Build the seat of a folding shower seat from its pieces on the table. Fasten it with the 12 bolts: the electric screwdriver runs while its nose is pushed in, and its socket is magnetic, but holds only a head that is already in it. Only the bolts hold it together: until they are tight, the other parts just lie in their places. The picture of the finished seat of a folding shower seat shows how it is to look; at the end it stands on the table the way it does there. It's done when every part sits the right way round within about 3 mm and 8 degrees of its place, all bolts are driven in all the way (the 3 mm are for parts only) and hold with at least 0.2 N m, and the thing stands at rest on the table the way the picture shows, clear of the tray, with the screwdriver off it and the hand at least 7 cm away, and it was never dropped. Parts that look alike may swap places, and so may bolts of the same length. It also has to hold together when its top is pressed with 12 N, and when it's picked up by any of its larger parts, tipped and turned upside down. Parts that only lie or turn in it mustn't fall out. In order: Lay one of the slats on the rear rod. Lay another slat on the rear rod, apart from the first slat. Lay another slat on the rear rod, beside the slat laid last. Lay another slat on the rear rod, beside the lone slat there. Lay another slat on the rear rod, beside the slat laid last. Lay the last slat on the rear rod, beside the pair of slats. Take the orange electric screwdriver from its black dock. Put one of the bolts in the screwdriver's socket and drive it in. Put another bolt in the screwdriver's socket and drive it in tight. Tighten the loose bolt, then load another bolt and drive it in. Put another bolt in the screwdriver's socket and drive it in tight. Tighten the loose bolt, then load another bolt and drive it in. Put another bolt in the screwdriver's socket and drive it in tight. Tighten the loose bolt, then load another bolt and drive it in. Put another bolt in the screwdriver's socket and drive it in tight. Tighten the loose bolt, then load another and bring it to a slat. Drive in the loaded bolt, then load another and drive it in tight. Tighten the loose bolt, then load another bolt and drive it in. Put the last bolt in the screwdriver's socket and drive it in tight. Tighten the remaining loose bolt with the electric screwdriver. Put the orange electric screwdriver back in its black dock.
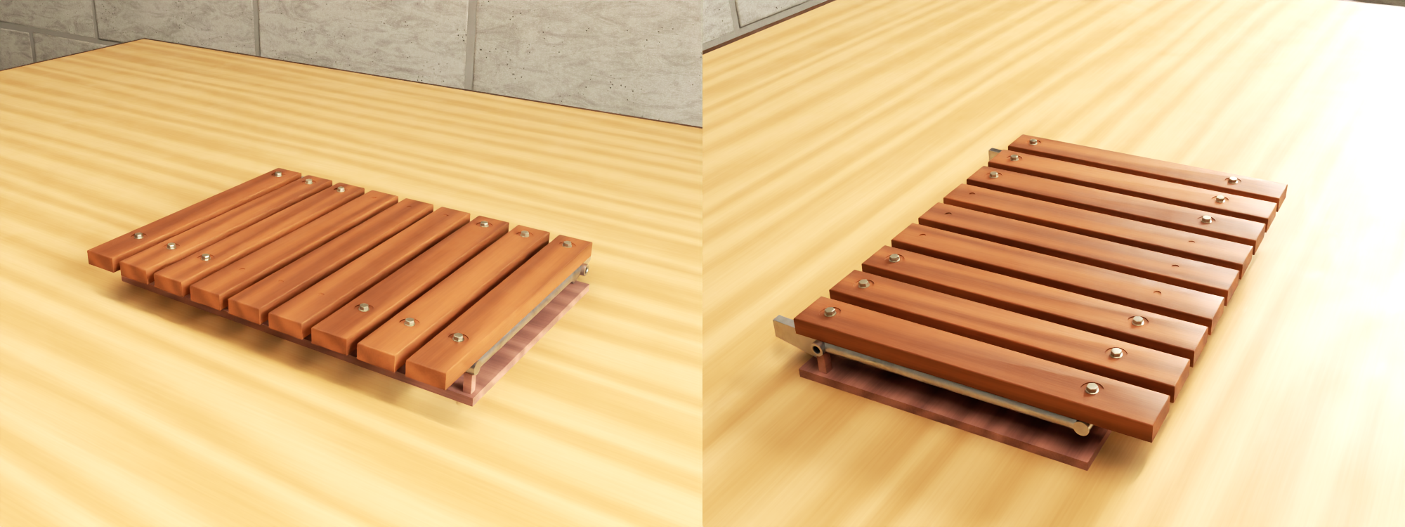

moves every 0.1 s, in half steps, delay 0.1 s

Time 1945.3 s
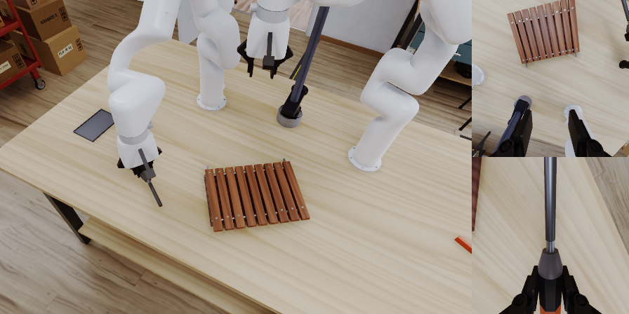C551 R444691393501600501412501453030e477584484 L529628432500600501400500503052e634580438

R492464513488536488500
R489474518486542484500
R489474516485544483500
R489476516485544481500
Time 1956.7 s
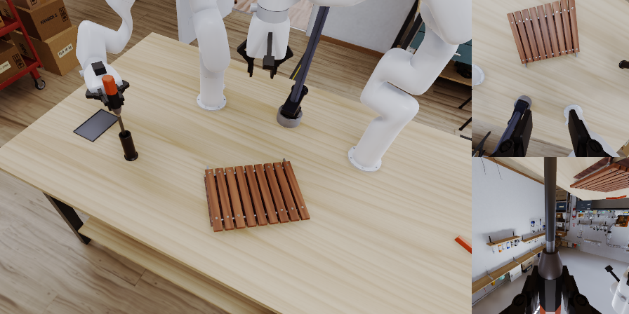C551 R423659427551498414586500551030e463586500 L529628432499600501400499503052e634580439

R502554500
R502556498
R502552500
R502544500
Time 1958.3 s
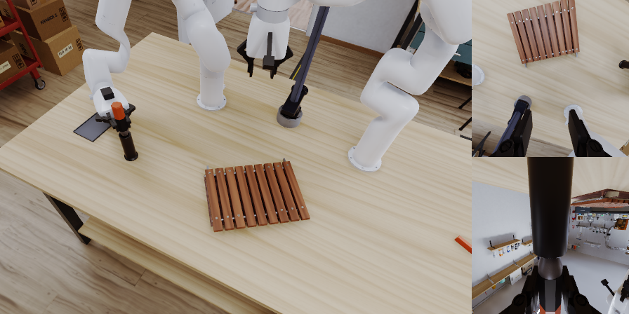C551 R423681427551498414586500551030e448595496 L529628432499600501400499503052e634580439

R500510500
hold
hold
hold
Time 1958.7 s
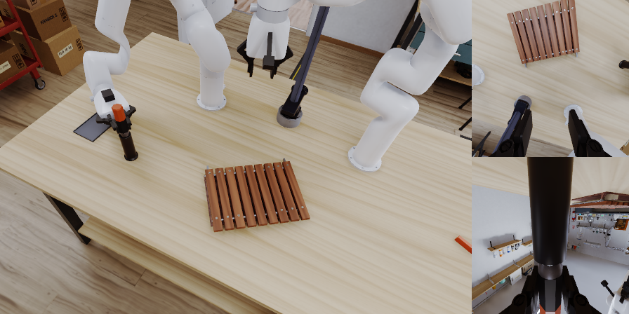C551 R423683427551498414586500551030e447596496 L529628432500600501400499503052e634580439

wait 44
R500500500
hold
R500502500
R500502500
R500504500
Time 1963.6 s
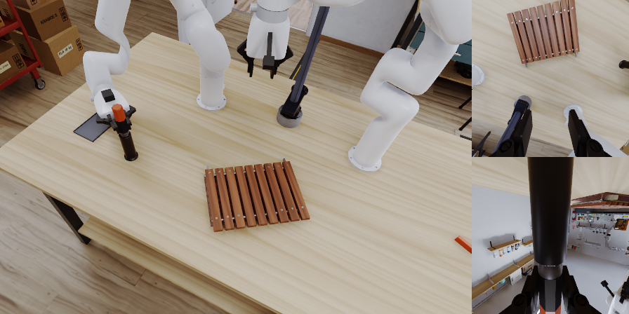C551 R423683427551498414586500551030e447596495 L529628432500600501400499503052e634580439

hold
R500500500500500498521
hold
hold
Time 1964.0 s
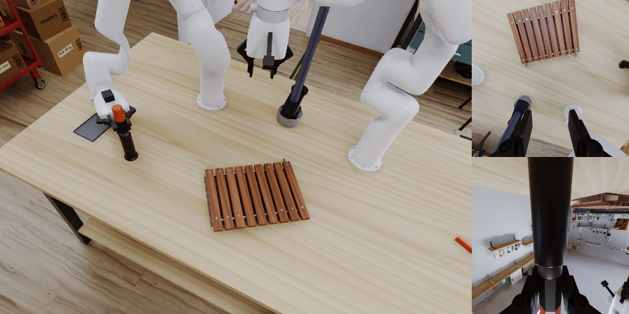C551 R423683427551497414586499551035e446596495 L529628432500600501400499503052e634580439

hold
R500502500
hold
hold
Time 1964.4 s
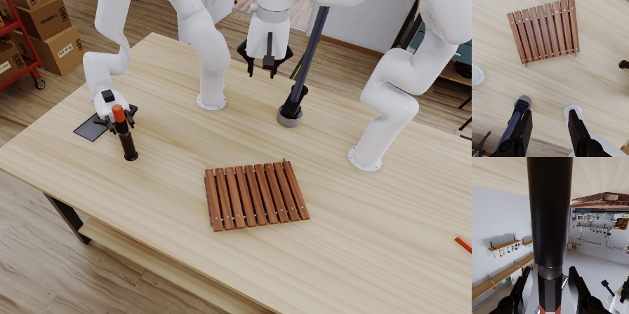C551 R423684427551498414586499551051e446596495 L529628432500600501400499503052e634580439

hold
R497498504
R491496519
R480494535
R469494552
R464492559
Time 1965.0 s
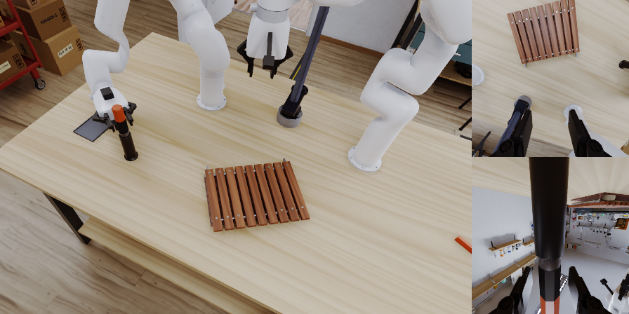C551 R421683431551498414586499551051e446596497 L529628432500600501400499503052e634580438

R461492567
R466492561
R474494546
R481496531
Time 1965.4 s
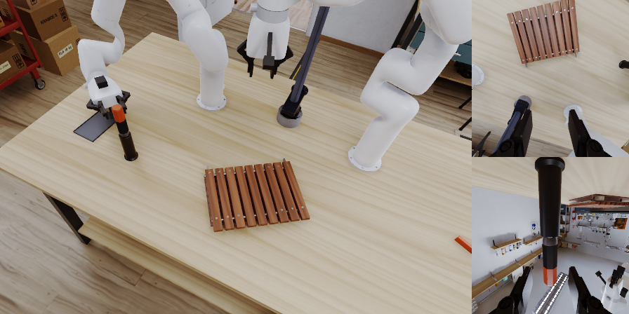C551 R413681444551498414586499551051e443598501 L529628432499600501400499503052e634580439

R492496513
R497498506
hold
hold
